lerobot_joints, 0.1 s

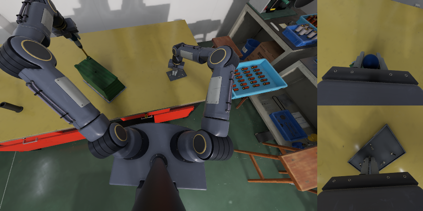R joints 0 69 19 60 -43 62 -133, 614 -97 775, 0 0 -100, -26 -97 0, 5. L joints 27 39 9 46 -27 59 4, 636 545 1038, 43 21 -87, 42 -91 -1, 35. Torso joints 481. Base. Camera 31 4 1470, 39 2 -92, 5 -100 0
{"right_j1.pos": 0.0, "right_j2.pos": 69.5, "right_j3.pos": 18.7, "right_j4.pos": 60.0, "right_j5.pos": -43.3, "right_j6.pos": 62.4, "right_j7.pos": -133.5, "right_grip.pos": 5, "left_j1.pos": 27.3, "left_j2.pos": 39.1, "left_j3.pos": 9.1, "left_j4.pos": 45.9, "left_j5.pos": -26.7, "left_j6.pos": 59.5, "left_j7.pos": 4.2, "left_grip.pos": 32, "t1.pos": 481.1, "forward.pos": 0.0, "left.pos": 0.0, "turn_left.pos": 0.0}

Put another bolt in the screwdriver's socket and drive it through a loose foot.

{"right_j1.pos": 0.0, "right_j2.pos": 69.5, "right_j3.pos": 18.6, "right_j4.pos": 60.0, "right_j5.pos": -43.3, "right_j6.pos": 62.4, "right_j7.pos": -133.5, "right_grip.pos": 0, "left_j1.pos": 27.7, "left_j2.pos": 39.3, "left_j3.pos": 9.1, "left_j4.pos": 46.7, "left_j5.pos": -26.6, "left_j6.pos": 58.6, "left_j7.pos": 4.3, "left_grip.pos": 0, "t1.pos": 480.7, "forward.pos": 0.0, "left.pos": -0.1, "turn_left.pos": 0.0}
